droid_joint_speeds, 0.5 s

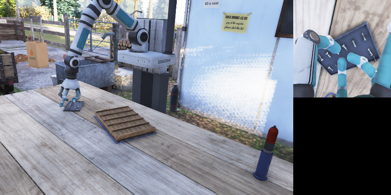R joints 8 47 107 -8 20 -143, 571 -86 793, 8 -6 -99, -79 61 -11, 20, tips 0 -18 132, 112 -37 129, 10 15 132, -11 14 132, -113 -37 129. Torso joints 716. Base. Camera 1206 1059 1293, -72 -60 -34, -65 75 5

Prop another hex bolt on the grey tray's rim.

[0.08, 0.09, 0.01, -0.02, -0.10, -0.05, 0.87, 0.000, 0.000, 0.000, 0.000, 0.000, 0.000, 0.000, 0.000, 0.000, 0.000, 0.000, 0.000, 0.000, 0.000, 0.000, 0.000, 0.000, 0.000, 0.000]
